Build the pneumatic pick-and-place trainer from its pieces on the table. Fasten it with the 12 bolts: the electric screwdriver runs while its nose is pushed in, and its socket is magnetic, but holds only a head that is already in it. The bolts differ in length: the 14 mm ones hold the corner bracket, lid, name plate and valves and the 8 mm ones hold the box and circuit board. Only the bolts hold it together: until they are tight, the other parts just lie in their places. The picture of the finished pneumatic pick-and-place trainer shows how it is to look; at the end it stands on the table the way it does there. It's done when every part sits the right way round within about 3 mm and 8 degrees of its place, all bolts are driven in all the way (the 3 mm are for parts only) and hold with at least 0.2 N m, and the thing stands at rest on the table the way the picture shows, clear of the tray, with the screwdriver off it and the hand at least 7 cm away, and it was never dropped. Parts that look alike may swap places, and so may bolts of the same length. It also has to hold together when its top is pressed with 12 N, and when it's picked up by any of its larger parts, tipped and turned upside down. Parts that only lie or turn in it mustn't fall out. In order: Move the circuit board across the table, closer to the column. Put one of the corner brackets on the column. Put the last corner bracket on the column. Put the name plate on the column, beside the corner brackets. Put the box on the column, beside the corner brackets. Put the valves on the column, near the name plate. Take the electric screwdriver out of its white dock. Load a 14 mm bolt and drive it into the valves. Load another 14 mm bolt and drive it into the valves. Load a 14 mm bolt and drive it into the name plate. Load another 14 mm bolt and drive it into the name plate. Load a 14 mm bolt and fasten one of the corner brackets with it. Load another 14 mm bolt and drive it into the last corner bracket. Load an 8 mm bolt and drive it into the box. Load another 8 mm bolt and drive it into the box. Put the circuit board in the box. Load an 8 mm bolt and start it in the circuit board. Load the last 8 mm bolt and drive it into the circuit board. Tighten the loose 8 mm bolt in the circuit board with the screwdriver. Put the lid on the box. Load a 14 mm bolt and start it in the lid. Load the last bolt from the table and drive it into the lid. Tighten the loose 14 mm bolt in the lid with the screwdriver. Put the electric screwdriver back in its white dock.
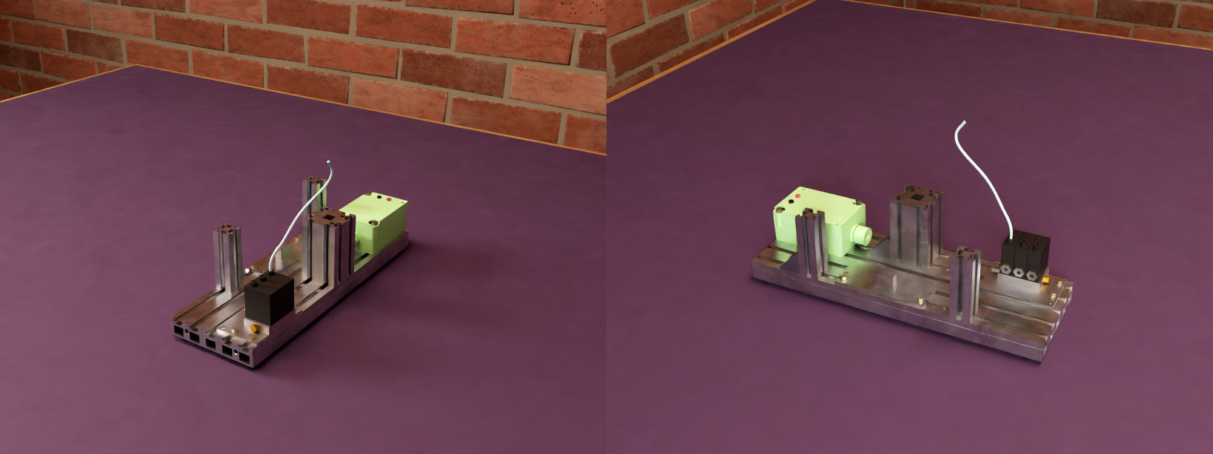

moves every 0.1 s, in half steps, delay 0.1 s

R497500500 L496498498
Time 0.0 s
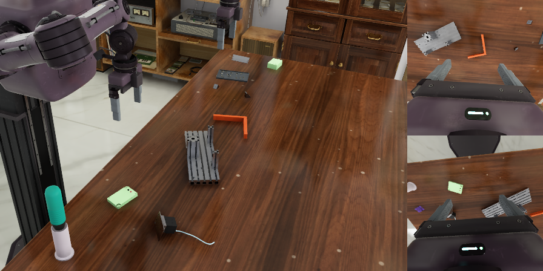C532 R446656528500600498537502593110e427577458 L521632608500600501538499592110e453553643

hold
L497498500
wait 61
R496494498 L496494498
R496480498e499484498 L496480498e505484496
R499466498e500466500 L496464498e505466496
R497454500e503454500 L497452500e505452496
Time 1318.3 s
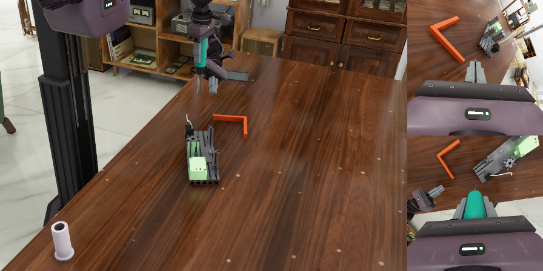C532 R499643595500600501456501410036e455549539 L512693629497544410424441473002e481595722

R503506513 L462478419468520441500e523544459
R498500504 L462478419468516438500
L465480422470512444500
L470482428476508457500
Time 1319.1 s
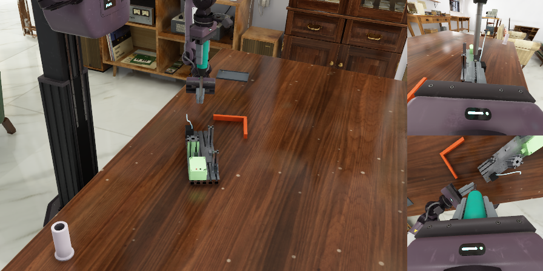C532 R501646599501600501456501410036e457551543 L500685599497511401400501504002e487611707

hold
hold
hold
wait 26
L497494500
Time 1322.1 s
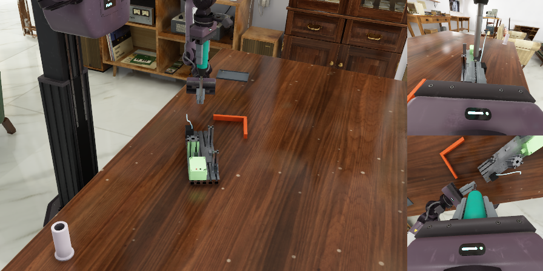C532 R501646599501600501456501410036e457551543 L500685598496511401400501504002e488611706

L500488500
L502484499
L500484497
L499488498
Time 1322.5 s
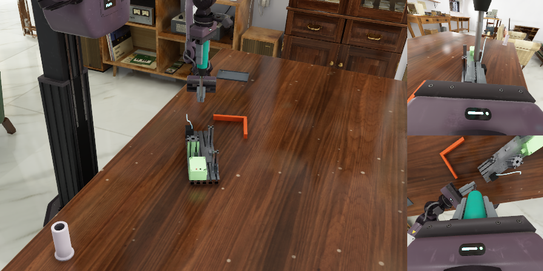C532 R501646599501600501456501410036e457551543 L501682598497511401400501504002e488609707

L497492500
R496498498499502498500 L496492498
hold
L499494498
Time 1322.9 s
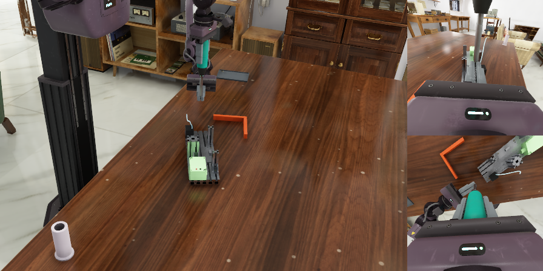C532 R501645599501600501455501411036e457551543 L501682598497511401400501504002e488608708

hold
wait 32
R497502497
R497502497501498502500
L497494500
